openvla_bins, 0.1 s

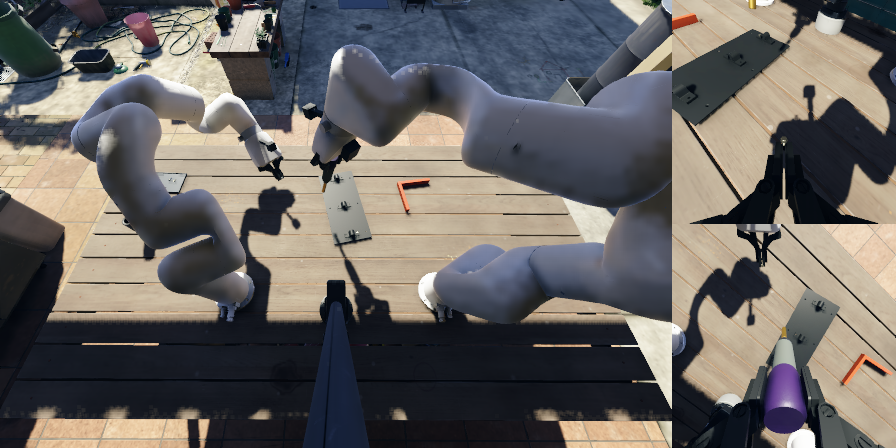R -13 -166 610, -16 25 95, 75 -59 28, 34. L -220 -189 892, 50 82 26, -71 57 -41, 2. Camera 788, 0 -46 -89

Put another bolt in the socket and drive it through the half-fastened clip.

123 124 127 129 129 140 0 144 129 126 127 137 126 0
